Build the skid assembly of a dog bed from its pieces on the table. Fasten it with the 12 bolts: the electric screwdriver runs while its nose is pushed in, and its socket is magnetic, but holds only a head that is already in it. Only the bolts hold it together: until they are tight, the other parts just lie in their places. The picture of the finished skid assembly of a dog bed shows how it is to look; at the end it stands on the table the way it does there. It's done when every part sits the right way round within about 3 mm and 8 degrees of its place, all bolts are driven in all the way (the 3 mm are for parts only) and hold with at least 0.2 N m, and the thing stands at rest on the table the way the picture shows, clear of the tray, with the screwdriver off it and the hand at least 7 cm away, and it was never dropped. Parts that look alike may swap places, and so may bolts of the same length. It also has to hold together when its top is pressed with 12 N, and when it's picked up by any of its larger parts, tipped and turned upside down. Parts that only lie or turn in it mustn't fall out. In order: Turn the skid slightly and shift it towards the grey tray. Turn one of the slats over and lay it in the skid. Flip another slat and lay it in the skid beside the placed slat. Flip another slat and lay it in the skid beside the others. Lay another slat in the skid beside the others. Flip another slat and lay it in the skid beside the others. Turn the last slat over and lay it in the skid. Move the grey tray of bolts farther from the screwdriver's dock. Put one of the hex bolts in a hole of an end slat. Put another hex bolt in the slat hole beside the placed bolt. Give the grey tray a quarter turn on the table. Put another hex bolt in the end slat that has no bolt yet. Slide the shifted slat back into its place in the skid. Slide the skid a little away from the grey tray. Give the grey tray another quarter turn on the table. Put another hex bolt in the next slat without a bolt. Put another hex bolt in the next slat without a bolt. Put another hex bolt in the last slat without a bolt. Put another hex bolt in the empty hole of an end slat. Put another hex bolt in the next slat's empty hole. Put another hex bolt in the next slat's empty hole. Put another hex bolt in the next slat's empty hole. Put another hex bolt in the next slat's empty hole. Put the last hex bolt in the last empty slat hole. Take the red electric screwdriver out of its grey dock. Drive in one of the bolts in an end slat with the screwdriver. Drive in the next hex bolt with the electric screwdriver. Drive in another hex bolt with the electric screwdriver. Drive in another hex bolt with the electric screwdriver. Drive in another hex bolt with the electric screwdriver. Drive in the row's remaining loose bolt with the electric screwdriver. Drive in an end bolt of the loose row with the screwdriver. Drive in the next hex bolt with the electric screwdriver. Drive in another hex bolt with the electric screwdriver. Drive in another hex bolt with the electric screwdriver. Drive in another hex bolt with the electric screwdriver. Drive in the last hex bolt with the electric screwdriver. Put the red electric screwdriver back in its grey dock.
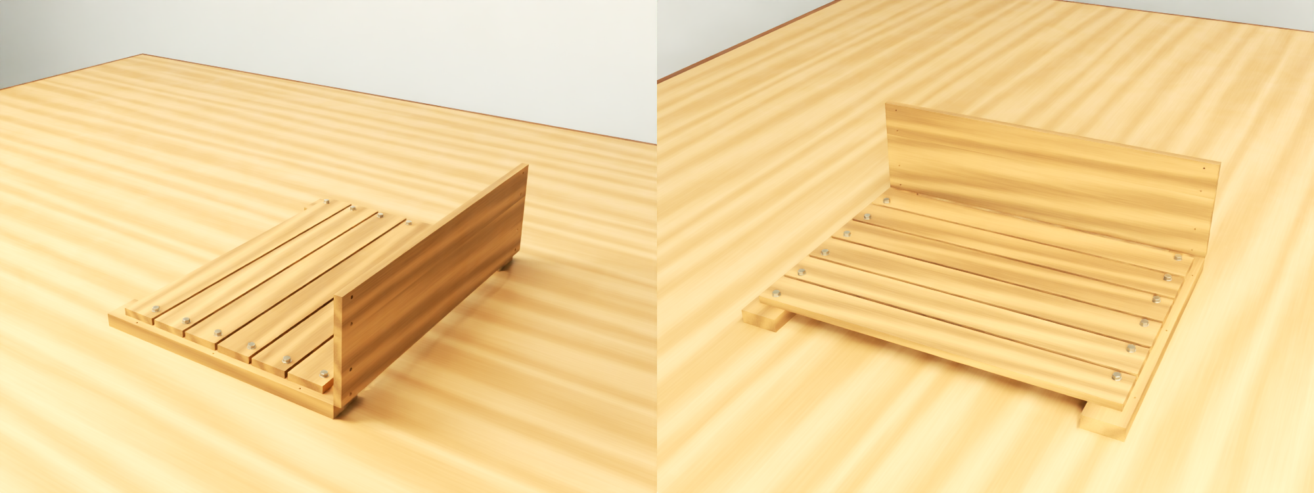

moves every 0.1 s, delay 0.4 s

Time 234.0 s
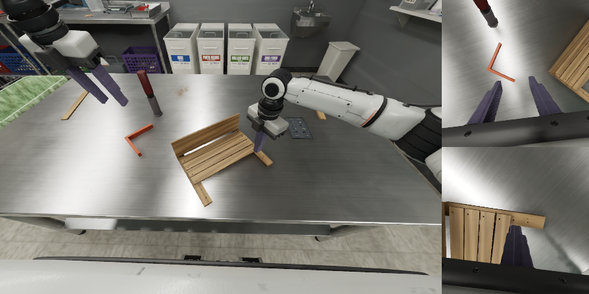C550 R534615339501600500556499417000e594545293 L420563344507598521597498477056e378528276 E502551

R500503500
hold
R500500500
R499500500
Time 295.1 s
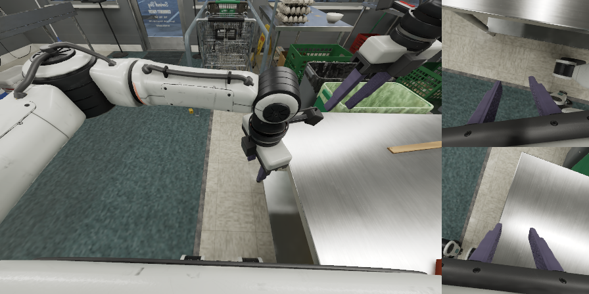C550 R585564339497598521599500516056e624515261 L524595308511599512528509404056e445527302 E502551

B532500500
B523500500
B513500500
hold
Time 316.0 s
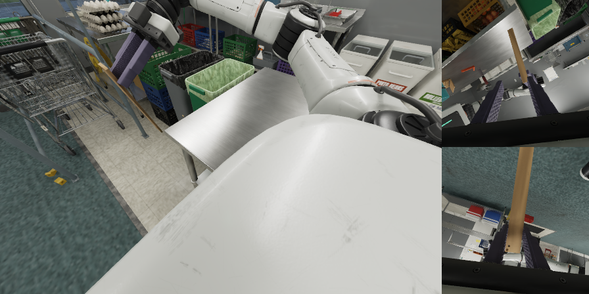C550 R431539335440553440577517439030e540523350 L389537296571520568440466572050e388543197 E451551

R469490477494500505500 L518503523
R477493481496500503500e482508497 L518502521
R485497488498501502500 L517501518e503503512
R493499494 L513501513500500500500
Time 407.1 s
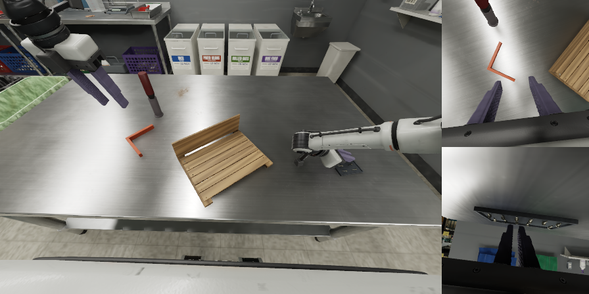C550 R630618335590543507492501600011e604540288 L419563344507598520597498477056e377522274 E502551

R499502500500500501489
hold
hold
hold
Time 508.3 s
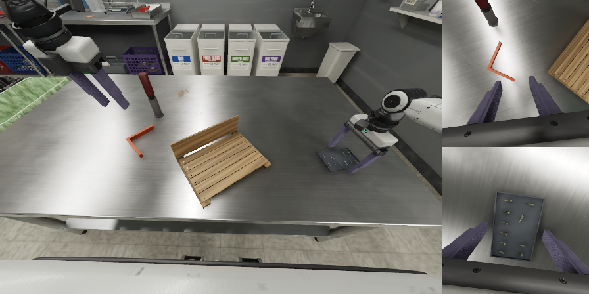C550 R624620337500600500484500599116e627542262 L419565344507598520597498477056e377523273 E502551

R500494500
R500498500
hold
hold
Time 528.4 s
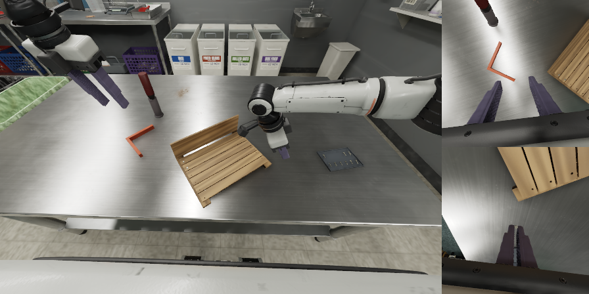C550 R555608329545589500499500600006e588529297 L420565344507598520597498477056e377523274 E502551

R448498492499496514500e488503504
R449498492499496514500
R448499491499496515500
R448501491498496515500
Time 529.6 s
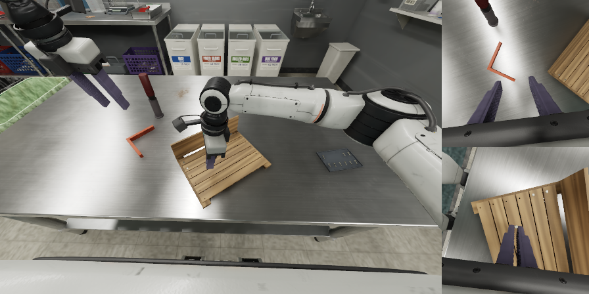C550 R486610318483599496478500598006e568542301 L419566344507598520597498477056e377523273 E502551

R497501499
hold
hold
hold
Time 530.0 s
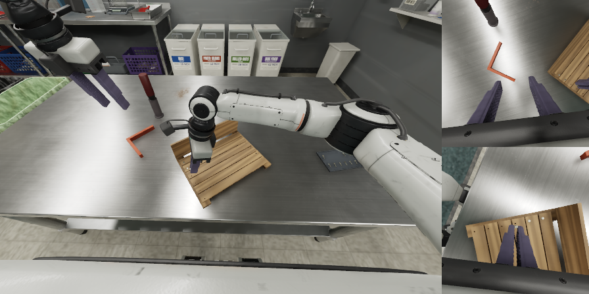C550 R476613317475597494476500597006e563547301 L420566344507598520597498477056e377523273 E502551

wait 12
R500501500
R499506500
R499512500
R500515500
R500515500
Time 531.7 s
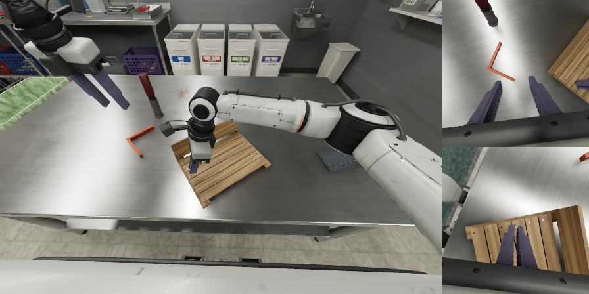C550 R476613317475597494476500597006e564547301 L419566344507598520597498477056e377523273 E502551

R500512500
R500507500
R501503501
R501502502
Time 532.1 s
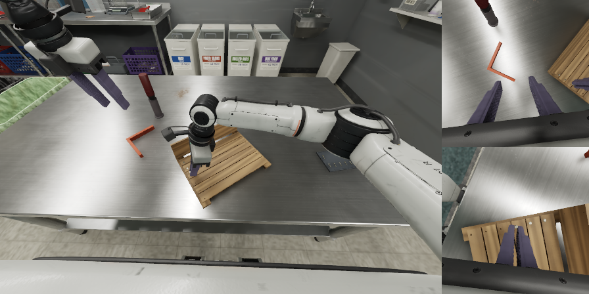C550 R475619317475597494476500597006e563550300 L420566344507598520597498477056e377523273 E502551

R500502501
R499502500
R499502499
R499502498
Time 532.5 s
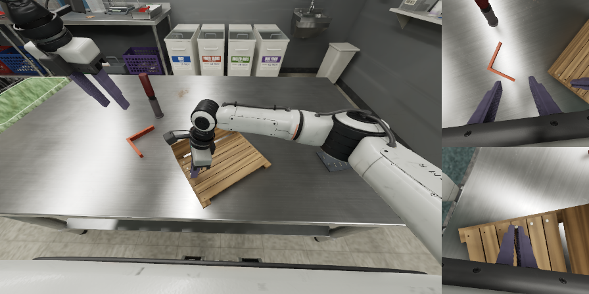C550 R475621317475597494475500597006e563551300 L420566344507598520597498477056e377523274 E502551

R500502498
R501502498
R502502499
R502502500
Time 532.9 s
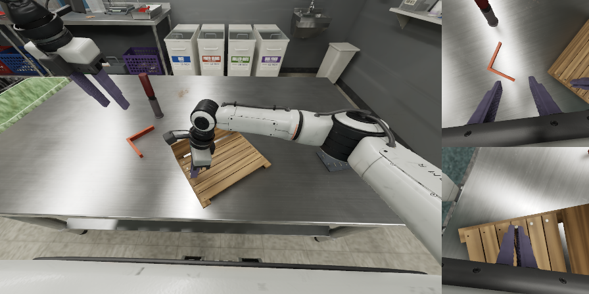C550 R475621317475597494476500597006e563551300 L420566344507598520597498477056e377523273 E502551

R502502501
R501501501
R500500502
hold
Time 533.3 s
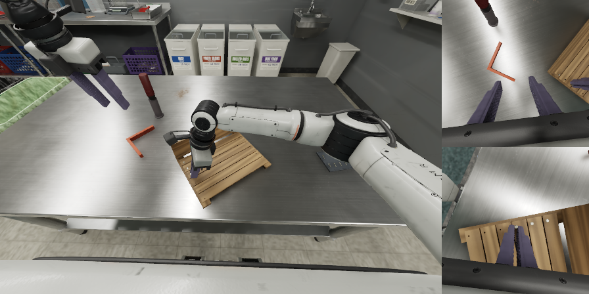C550 R476621317475597494476500597006e564551300 L420566344507598520597498477056e377523273 E502551

R500501501
R500502500
hold
hold
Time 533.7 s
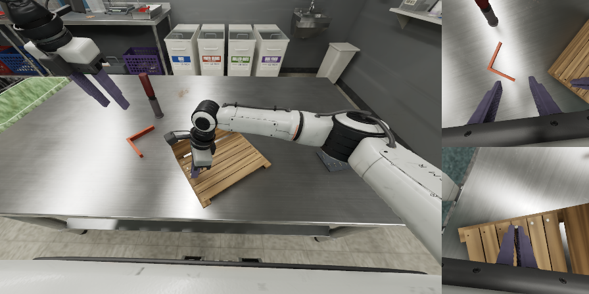C550 R476621317475597493475500597006e563551300 L419566344507598520597498477056e377523273 E502551

hold
R500502500
hold
R500503500
R500504500
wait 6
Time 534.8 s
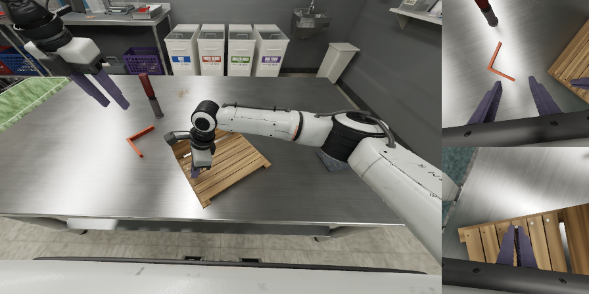C550 R476621317475597494476500597006e563551300 L419566344507598520597498477056e377523273 E502551

R500502500
R500500500
R500499500
R500497500
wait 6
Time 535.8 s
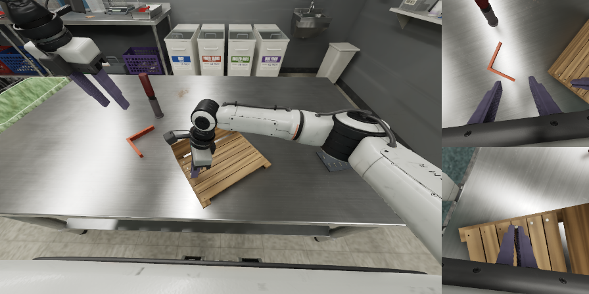C550 R476621317475597494476500597006e563551300 L420566344507598520597498477056e377523273 E502551

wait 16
R499502500
R499504500
hold
R499502501
hold
R498502500
R498502499
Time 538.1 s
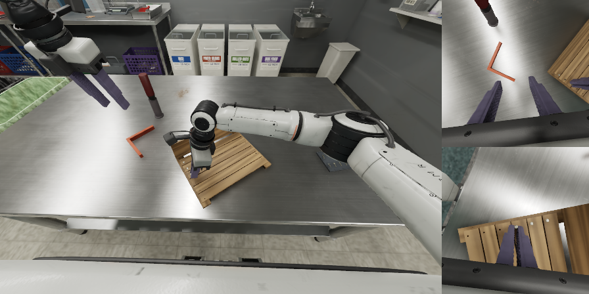C550 R475621317475597494476500597006e563551300 L419566344507598520597498477056e377523273 E502551

R498502498
R499502498
R500502498
hold
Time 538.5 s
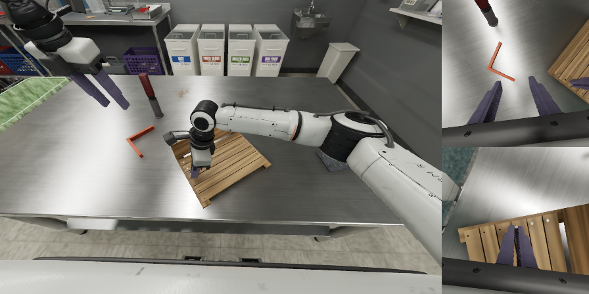C550 R475621317476597494476500597006e562551300 L419566344507598520597498477056e377523273 E502551

R501502499
R501503500
R501503501
R500503501
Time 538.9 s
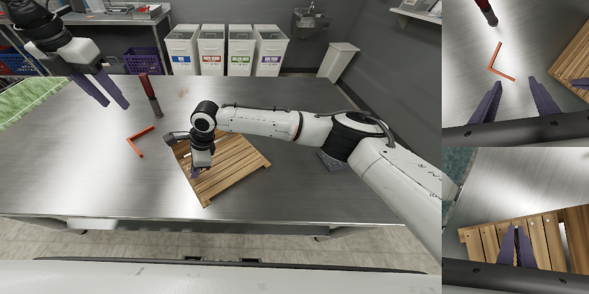C550 R475621317475597494476499597006e563551300 L419566344507598520597498477056e377523273 E502551

hold
R499504500
hold
hold
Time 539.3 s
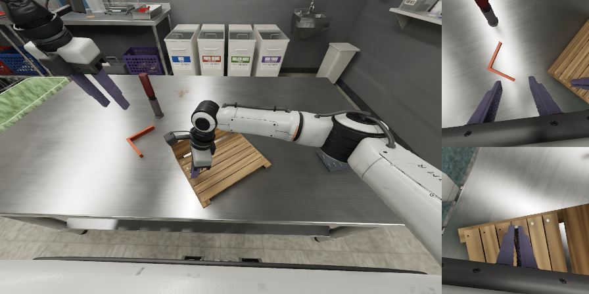C550 R475621317475597494476500597006e563552300 L419566344507598520597498477056e377523274 E502551

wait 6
R500503499
R500502499
hold
hold
hold
hold
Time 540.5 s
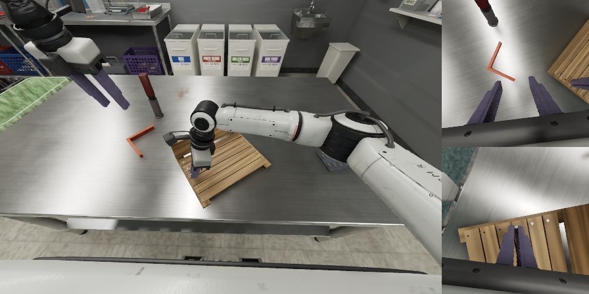C550 R475621317475597494476500597006e563551300 L419566344507598520597498477056e377523273 E502551

R499502500
R500502500
R501502500
R501502499
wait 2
R500502498
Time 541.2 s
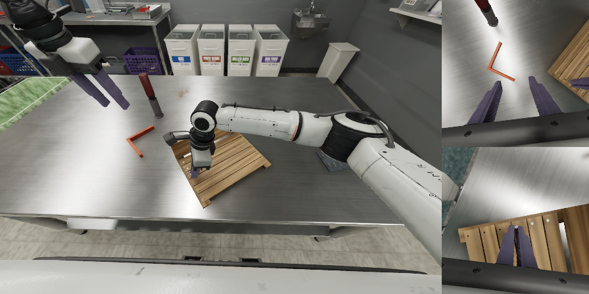C550 R475621317475597494476500597006e563551300 L420566344507598520597498477056e377523273 E502551

hold
R499502498
R498502499
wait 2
R497502500
R498502501
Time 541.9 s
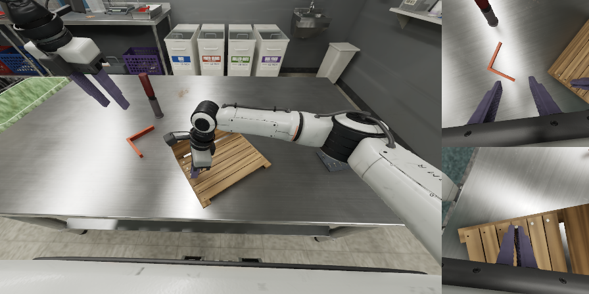C550 R475621317475597494476500597006e563551300 L419566344507598520597498477056e377523273 E502551

hold
R498501502
R499501502
R500502502
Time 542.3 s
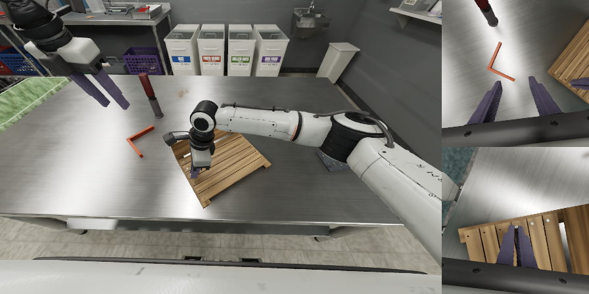C550 R475621317476597494476500597006e562551300 L419566344507598520597498477056e377523274 E502551

R501501501
R502502501
R502502500
R503502500
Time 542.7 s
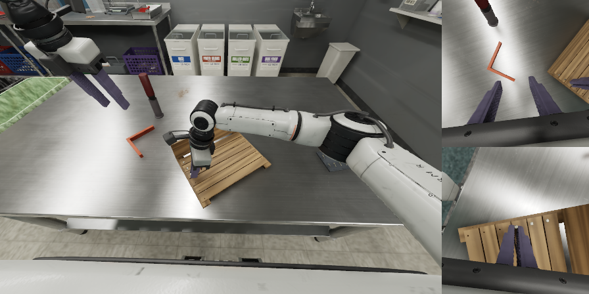C550 R475621317475597493475500597006e563552300 L419566344507598520597498477056e377523273 E502551

R503502499
R503502498
R502502497
hold
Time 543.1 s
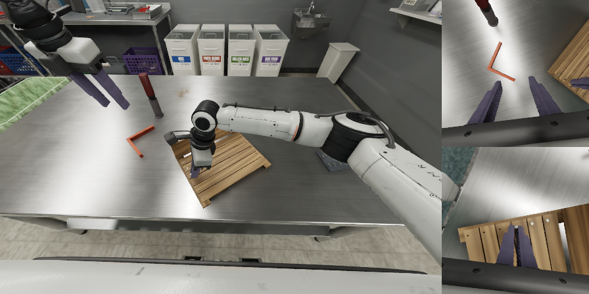C550 R476621317475597494476500597006e564552300 L420566344507598520597498477056e377523273 E502551

R501503497
R500503496
R499503495
hold
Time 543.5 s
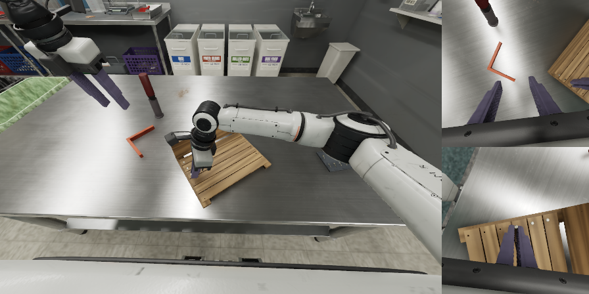C550 R476621317474596494476499597006e564552300 L420566344507598520597498477056e377523273 E502551

R498502496
R496502496
hold
R496502497
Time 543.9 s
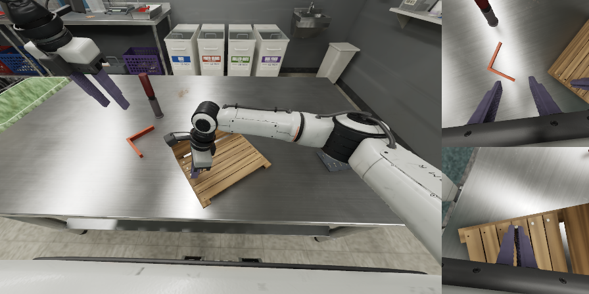C550 R475621316475597495476499597006e564552300 L420566344507598520597498477056e377523273 E502551

hold
R497501498499500501500
R498501499499501501500
R499501499
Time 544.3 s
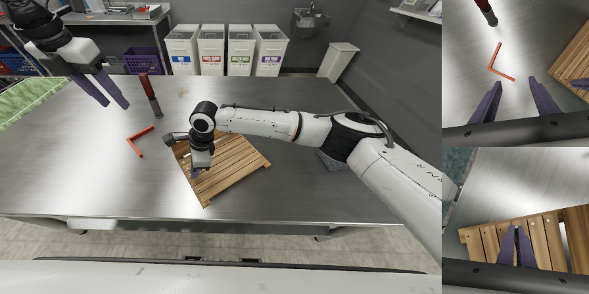C550 R475621316476597495476499597006e562551300 L419566344507598520597498477056e377523273 E502551

R500502499
hold
R501502500
hold
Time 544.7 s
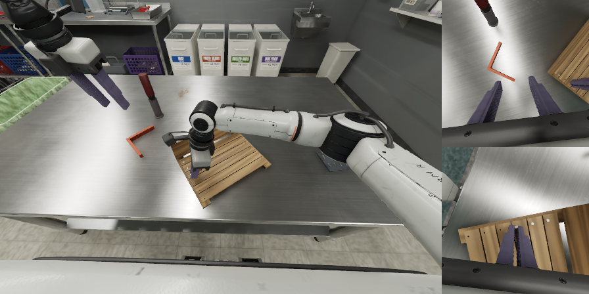C550 R475621316476597494477500597006e563552300 L419566344507598520597498477056e377523273 E502551

hold
R501502500500501500500
R501502501
R500502502
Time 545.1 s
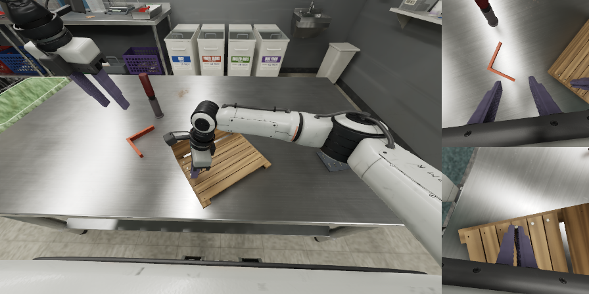C550 R475621317475597494477500597006e563552300 L420566344507598520597498477056e377523273 E502551

R501502502
R501502503
hold
R501502504
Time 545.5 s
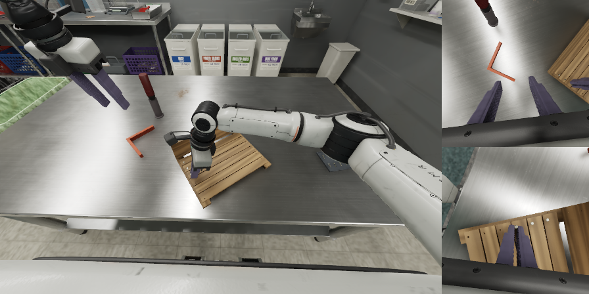C550 R475621317474597494478500597006e563552300 L420566344507598520597498477056e377523274 E502551

R502502505
R503502505
hold
R503501502
